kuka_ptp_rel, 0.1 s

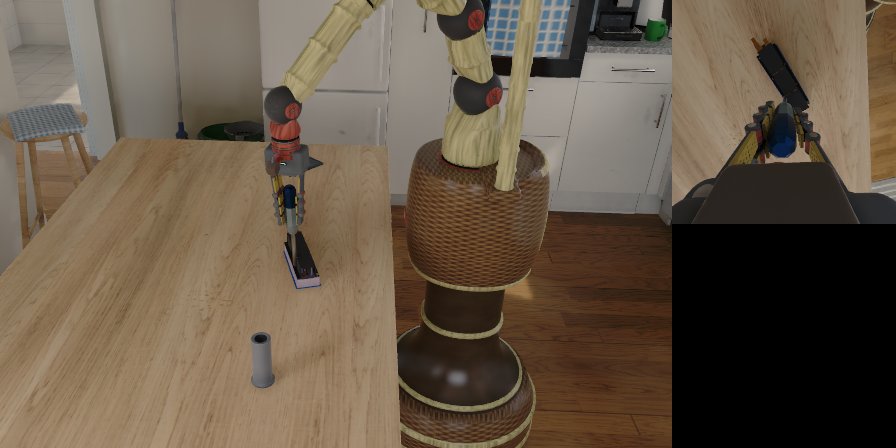R joints -37 23 19 93 -1 47 141, 496 342 176, -4 -5 -100, -97 23 2, 29. Torso joints 212. Base. Camera 329 1735 944, 4 -87 -49, -100 -5 1

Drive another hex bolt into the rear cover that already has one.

PTP_REL {A1 0.04, A2 0.04, A3 -0.02, A4 -0.06, A5 0.00, A6 0.03, A7 -0.04}
GRIP(14.7)
